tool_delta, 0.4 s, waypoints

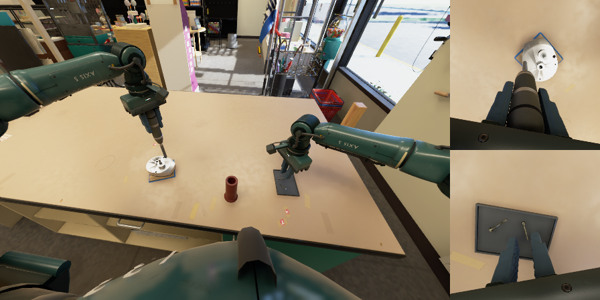R 227 473 371, 0 100 0, -32 0 95, 18. L -240 316 448, -1 100 1, -65 0 -76, 32. Base. Camera 510, 0 69 72, 100 0 0

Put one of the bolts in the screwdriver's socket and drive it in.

L500500507499501500468 B500501500
